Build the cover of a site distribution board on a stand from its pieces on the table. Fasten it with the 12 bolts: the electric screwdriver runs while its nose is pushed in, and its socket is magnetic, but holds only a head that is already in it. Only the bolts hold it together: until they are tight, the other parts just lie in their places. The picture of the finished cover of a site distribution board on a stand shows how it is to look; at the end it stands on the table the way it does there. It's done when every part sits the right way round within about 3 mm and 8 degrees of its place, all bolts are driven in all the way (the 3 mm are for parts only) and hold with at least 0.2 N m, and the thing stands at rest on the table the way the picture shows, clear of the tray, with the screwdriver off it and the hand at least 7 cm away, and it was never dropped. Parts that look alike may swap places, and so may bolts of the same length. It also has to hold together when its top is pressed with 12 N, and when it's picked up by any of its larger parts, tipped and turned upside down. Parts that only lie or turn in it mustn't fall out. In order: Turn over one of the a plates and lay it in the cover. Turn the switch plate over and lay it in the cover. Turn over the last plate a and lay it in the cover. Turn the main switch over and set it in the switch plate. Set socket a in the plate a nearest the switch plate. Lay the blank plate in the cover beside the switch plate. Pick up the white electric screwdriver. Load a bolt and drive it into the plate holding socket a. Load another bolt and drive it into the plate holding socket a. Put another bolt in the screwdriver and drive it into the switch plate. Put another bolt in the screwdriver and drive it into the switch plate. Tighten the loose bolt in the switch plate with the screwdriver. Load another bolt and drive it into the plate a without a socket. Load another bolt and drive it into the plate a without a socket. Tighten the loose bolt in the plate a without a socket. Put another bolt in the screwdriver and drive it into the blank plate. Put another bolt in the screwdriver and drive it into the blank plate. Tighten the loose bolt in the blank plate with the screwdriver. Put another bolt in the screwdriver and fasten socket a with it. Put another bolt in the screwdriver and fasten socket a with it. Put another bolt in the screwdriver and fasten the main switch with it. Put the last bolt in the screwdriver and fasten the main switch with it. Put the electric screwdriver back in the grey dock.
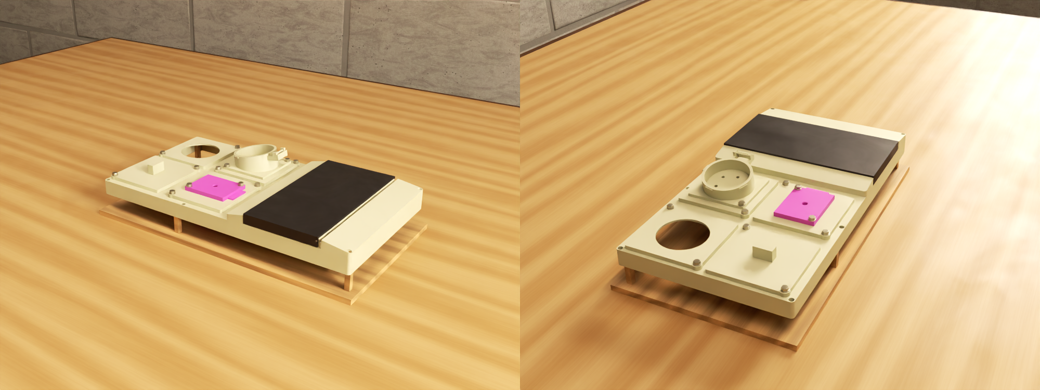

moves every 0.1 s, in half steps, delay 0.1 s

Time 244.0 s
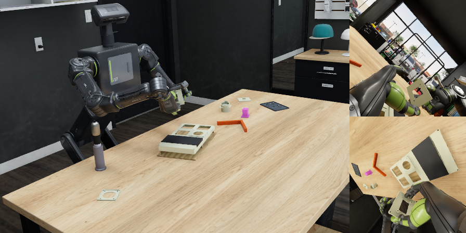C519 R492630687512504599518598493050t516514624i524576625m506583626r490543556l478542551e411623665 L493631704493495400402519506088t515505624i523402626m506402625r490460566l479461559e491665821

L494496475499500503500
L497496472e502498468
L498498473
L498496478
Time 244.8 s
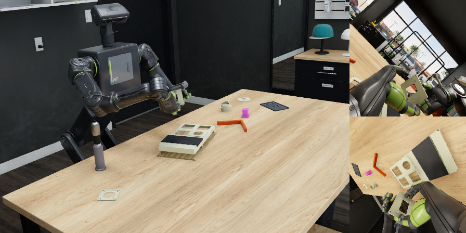C519 R491630687512504599518598493050t516514624i524576625m506583626r490543556l478542551e410623665 L492631694493495400402518506088t515505624i523402626m506402625r490460566l479461559e489665811

L499496494
hold
L500498500
hold
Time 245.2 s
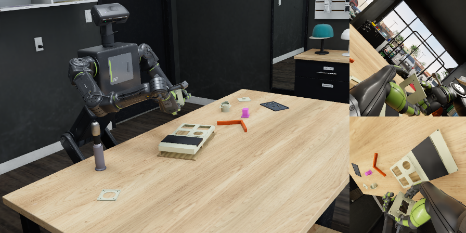C519 R491630687512504599518598493050t516514624i524576625m506583626r490543556l478542551e410623665 L492630693493495400402518506088t515505624i523402626m506402625r490460566l479461559e489665810

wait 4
Lt500498500m500502500
Lt500494500i500504500m500505500
Lt500494500m500505500
Lt500494500i500504500m500505500
Lt500494500i500504500m500505500
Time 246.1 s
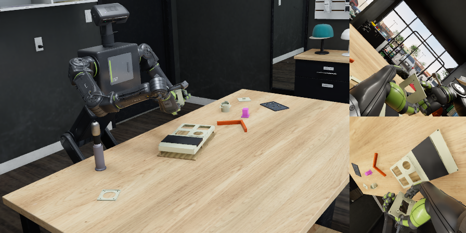C519 R491630687512504599518598493050t516514624i524576625m506583626r490543556l478542551e410623665 L492630693493495400402518506078t515499624i523406626m506407625r490460566l479461559e489665809

Lt500499500i500504500m500505500
Li500504500m500505500
L499498503i500504500m500505500
Li500504500m500500501
Li500504500m500499500
Lt500498500i500499500m500501500
Lt500493501i500501500m500503500r500500499
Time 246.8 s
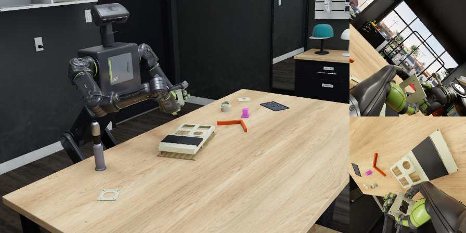C519 R491630687512504599518598493050t516514624i524576625m506583626r490543556l478542551e410623665 L492630693493495400402518506072t515499624i523412626m506411625r490460566l479461559e489665810

Lt500492501i500502500m500504500r500500497l501499498
Li500503500
Lr500500497l501500497
Lr500500497l500500498
Rt500504500i500504500m500497499r500499501l501499501 Lr500500497l500500498
